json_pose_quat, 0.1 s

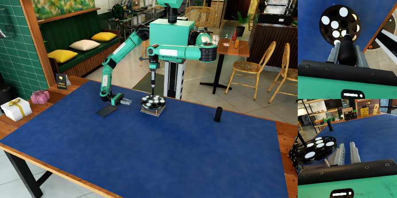R 597 -125 125, -2 100 -3, 100 2 0, 14. L 410 -13 269, 1 -1 -100, -97 -26 0, 35. Base. Camera 1598 478 915, -76 -34 -55, -40 91 0
{"right": {"position": [0.597, -0.125, 0.125], "rotation": [0.496, -0.503, -0.512, -0.489], "gripper": 0.014}, "left": {"position": [0.410, -0.013, 0.269], "rotation": [0.001, 0.792, -0.610, 0.004], "gripper": 0.035}, "base": [0.000, 0.000, 0.000]}

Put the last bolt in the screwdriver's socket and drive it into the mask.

{"right": {"rotation": [0.496, -0.502, -0.512, -0.490]}, "left": {"position": [0.409, -0.013, 0.270], "rotation": [0.001, 0.792, -0.610, 0.002], "gripper": 0.000}}
